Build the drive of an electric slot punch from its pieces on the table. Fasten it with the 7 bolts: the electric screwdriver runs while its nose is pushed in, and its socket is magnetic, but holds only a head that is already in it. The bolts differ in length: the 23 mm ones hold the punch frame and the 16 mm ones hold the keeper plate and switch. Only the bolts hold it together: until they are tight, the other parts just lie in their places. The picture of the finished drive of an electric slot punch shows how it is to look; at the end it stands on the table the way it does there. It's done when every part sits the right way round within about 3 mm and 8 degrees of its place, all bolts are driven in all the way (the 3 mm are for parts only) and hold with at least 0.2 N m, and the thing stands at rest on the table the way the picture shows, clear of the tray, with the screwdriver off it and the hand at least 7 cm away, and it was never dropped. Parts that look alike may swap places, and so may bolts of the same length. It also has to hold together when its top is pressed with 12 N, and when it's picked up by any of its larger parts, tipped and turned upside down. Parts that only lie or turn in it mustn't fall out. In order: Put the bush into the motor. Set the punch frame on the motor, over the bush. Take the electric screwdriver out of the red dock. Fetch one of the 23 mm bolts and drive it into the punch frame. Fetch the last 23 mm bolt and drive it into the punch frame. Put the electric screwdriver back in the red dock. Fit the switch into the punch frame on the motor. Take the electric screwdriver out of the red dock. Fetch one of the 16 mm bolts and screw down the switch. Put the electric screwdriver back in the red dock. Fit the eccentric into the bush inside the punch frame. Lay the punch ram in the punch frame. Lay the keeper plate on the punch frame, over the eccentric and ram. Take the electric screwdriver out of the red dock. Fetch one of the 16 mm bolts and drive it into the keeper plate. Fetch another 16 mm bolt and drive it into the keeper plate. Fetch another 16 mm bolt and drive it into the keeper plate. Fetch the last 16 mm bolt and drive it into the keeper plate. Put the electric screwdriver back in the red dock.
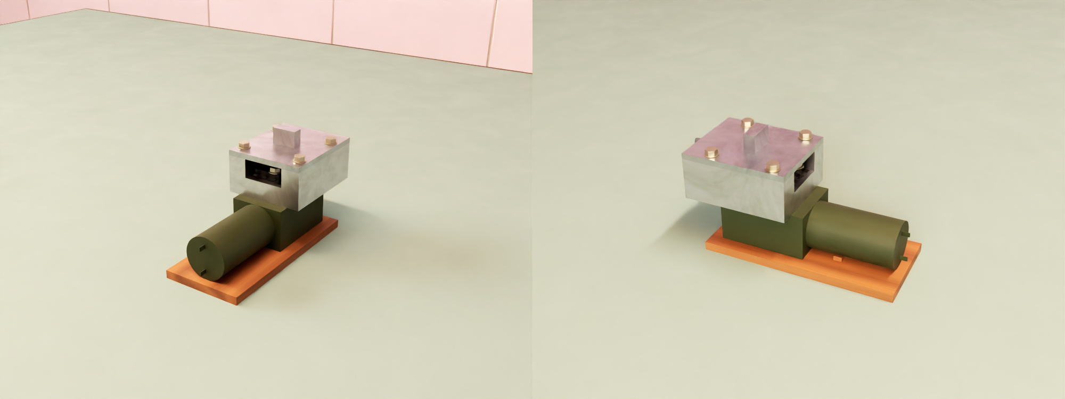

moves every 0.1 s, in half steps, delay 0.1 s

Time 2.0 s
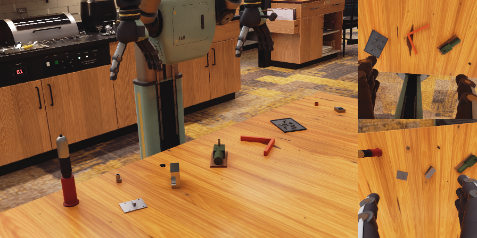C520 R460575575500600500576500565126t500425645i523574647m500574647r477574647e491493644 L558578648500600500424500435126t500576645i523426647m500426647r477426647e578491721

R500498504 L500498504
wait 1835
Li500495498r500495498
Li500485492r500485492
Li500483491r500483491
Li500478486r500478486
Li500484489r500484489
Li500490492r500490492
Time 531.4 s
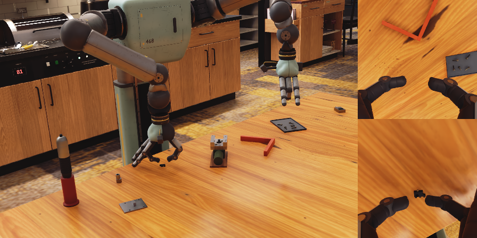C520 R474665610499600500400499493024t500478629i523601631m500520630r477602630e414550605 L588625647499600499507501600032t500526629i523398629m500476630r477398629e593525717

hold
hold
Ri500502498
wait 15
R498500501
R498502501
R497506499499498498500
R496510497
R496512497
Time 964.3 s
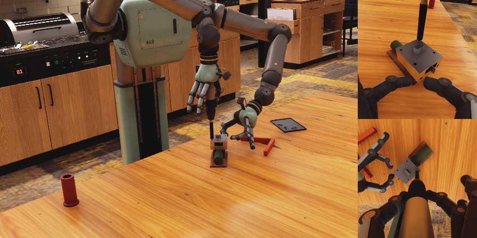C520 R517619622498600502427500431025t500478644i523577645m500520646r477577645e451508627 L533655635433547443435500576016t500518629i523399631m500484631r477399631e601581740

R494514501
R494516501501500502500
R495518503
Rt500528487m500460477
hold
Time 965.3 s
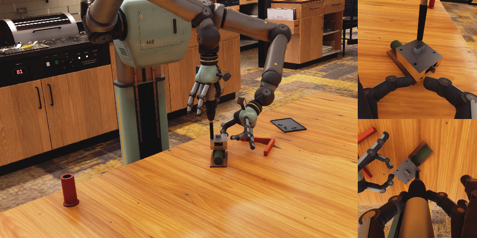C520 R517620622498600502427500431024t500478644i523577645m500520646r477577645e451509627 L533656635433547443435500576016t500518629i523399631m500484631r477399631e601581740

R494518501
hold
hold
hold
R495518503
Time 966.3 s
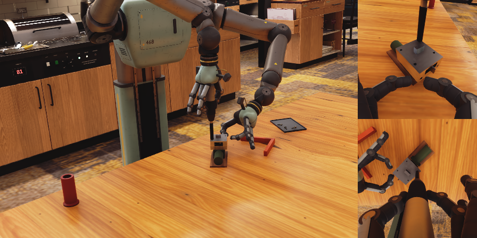C520 R517620622498600502427500431024t500478644i523577645m500520646r477577645e452509627 L533655635433547443435500576016t500518629i523399631m500484631r477399631e601581740

hold
hold
hold
hold
Re489564454
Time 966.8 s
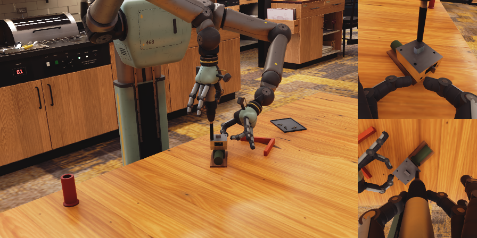C520 R517620622498600503427500431024t500478644i523577645m500520646r477577645e452509627 L533655635433547443435500576016t500518629i523399631m500484631r477399631e601581740

R492516502
R491518500
hold
hold
hold
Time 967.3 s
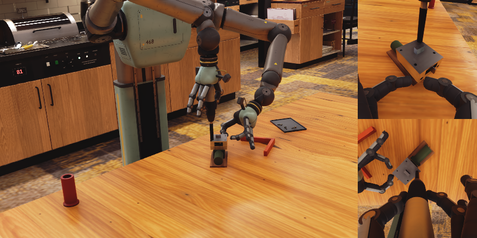C520 R517621622498600503427501431024t500478644i523577645m500520646r477577645e449516621 L533655635433547443435500576016t500518629i523399631m500484631r477399631e601581740

R494518501
hold
R495518503
hold
hold
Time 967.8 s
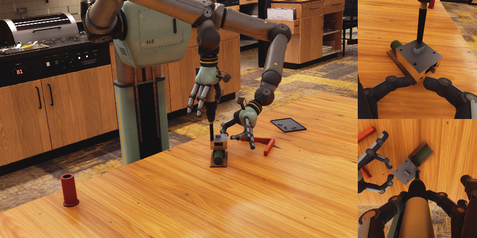C520 R517621622498600503428500431025t500478644i523577645m500520646r477577645e450516621 L533655635433547443435500576016t500518629i523399631m500484631r477399631e601581740

hold
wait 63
L498498501
L498494501
L497484499
L496472497
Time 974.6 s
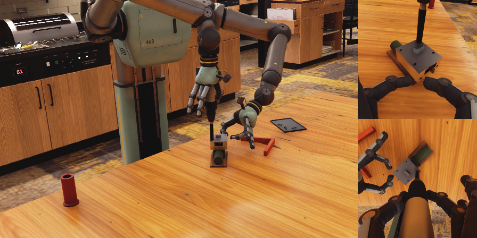C520 R517621622498600503427500431025t500478644i523577645m500520646r477577645e450516621 L533655635433547443435500576016t500518629i523399631m500484631r477399631e601581740

L493464495
L482466486
L471476481
L465490479e496498469
R494516501 L469500482499502498500
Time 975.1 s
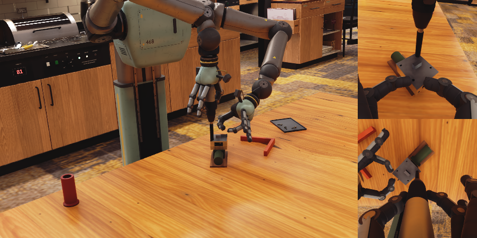C520 R517621622498600502427500431025t500478644i523577645m500520646r477577645e450516621 L529647632433547443435500576016t500518629i523399631m500484631r477399631e601579739

R496506500500500500500 L480504490
R496498500 L490506498500500500500
R496496502 L496508500
R496498502 L498510501
R496500500 L500514504502500499500
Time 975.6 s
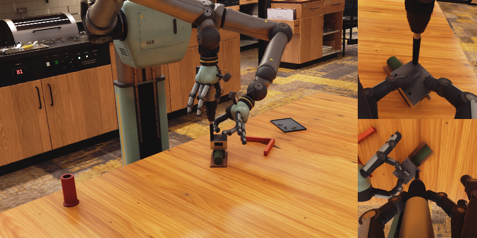C520 R517620622498600503427500431025t500478644i523577645m500520646r477577645e449516621 L525649630433547443435500576016t500518629i523399631m500484631r477399631e600580734

R496498500 L499514507
R496496500 L497508504
R496490502
R496474502
R498460501 L499502503t500502500m500498499
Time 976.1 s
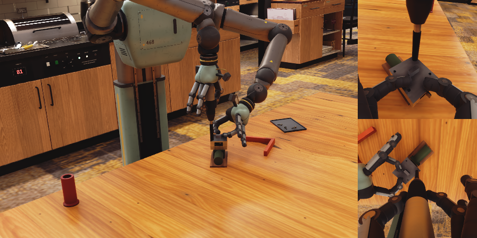C520 R517619622498600503427500431025t500478644i523577645m500520646r477577645e449515621 L525651630433547443435500576016t500518629i523399631m500484631r477399631e600580734

R498460501 L496496502t500506500m500494499
R498468501 L495490498498500501500t500510501m500492500
R498482501 L496488497t500508500
L498486501t500504500
L498478501t500501500
